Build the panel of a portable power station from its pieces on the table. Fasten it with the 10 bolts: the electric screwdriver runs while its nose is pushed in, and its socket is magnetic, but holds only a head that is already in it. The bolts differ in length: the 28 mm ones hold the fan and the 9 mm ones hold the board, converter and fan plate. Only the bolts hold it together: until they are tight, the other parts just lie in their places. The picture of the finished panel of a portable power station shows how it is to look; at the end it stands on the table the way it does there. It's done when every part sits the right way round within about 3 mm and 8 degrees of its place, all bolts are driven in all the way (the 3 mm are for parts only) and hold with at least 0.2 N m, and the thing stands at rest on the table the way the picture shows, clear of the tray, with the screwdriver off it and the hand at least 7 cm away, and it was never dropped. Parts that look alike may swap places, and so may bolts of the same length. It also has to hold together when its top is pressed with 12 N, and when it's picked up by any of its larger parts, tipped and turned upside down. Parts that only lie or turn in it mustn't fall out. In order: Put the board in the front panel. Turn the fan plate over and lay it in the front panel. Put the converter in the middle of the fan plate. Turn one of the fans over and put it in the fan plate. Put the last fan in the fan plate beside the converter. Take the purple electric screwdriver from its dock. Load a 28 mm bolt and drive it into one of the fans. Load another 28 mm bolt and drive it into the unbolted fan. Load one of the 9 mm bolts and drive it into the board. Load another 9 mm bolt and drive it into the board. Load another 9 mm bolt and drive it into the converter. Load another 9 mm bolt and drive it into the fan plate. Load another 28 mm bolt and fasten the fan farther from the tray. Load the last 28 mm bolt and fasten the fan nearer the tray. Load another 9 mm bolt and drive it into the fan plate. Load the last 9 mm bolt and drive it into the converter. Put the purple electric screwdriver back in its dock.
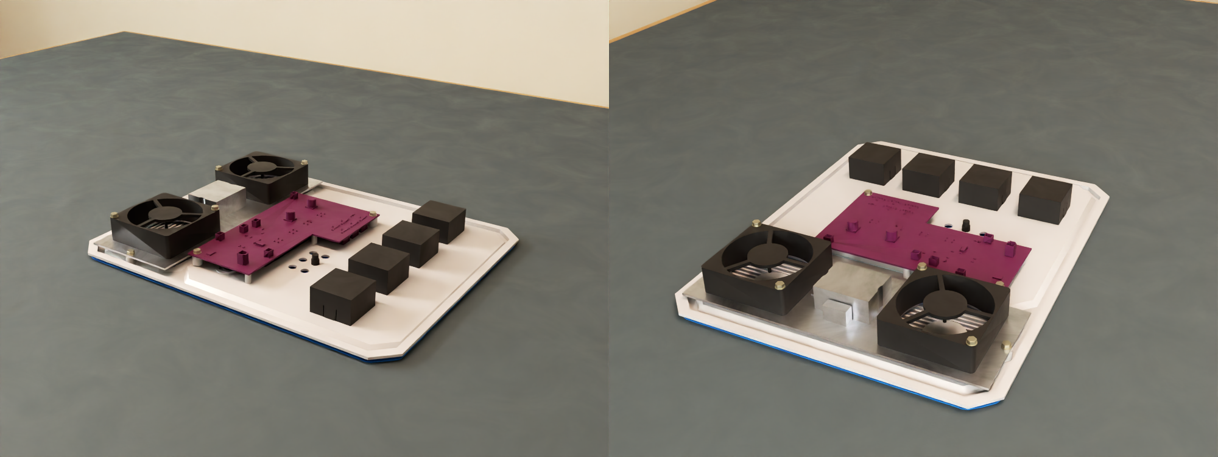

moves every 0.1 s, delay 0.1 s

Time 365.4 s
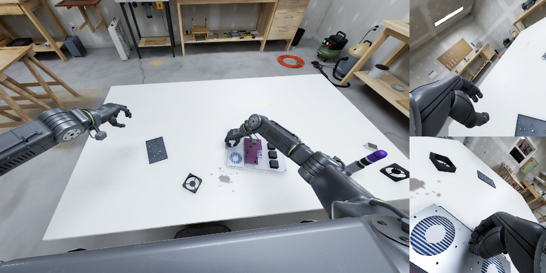C554 R534667356506600496402506519012t512527605i520551605m505552605r492535547l482535543e581601289 L419608346512594532469534411028t513481605i520440605m505440605r492466555l483467550e369564247 E494554

Rr500500505l500498505
Rt500497499i500504500m500504500r500499505l500499504
hold
Rt500497500m500503500
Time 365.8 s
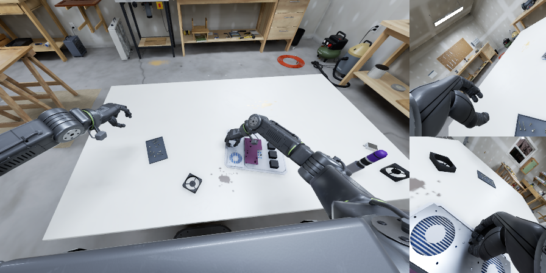C554 R534667356506600496402506519015t512525605i520553605m505553605r492534554l482532549e581601289 L419608346512594532469534411028t513481605i520440605m505440605r492466555l483467550e369564247 E494554

Rr500500501
Rr500500501
hold
R500496499
R500489499
R500481500
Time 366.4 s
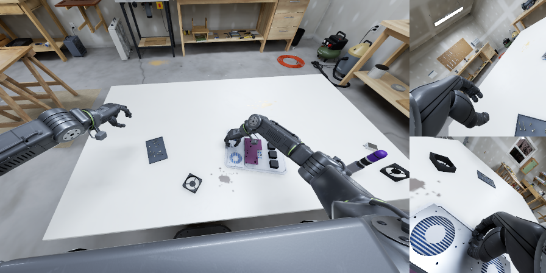C554 R533667356506600496402507519020t512523605i520556605m505555605r492534555l482532550e581601289 L419608346512594532469534411028t513481605i520440605m505440605r492466555l483467550e369564247 E494554

R500474500
R500472500
R500475499
R500481499
